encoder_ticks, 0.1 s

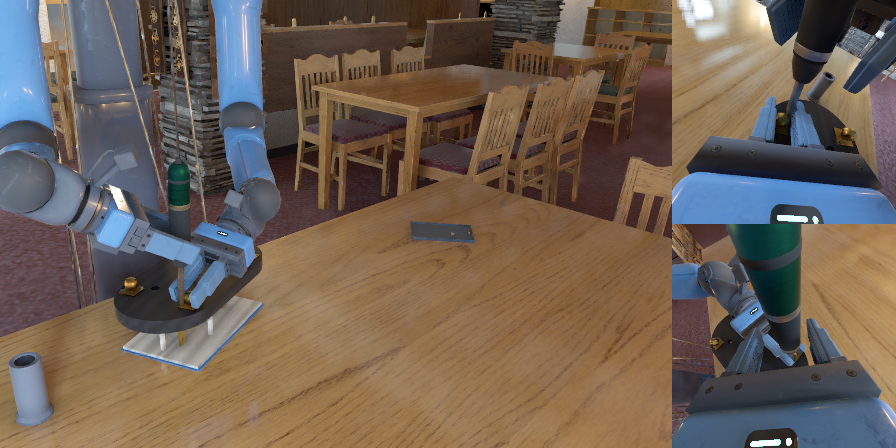R joints 11 13 92 61 -102 106, 526 -108 212, 8 85 -52, 99 -15 -9, 62. L joints -23 3 83 61 -40 117, 524 -104 125, 46 -81 -36, -84 -53 12, 25. Torso joints 724. Base. Camera 1291 -403 573, -74 55 -38, 58 81 3
2173,2199,3089,2738,885,3250,62,1791,2081,2990,2741,1588,3381,25,724,0,0,2048

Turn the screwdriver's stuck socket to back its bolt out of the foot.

2172,2198,3090,2738,885,3250,62,1791,2080,2992,2741,1590,3396,0,725,0,0,2048
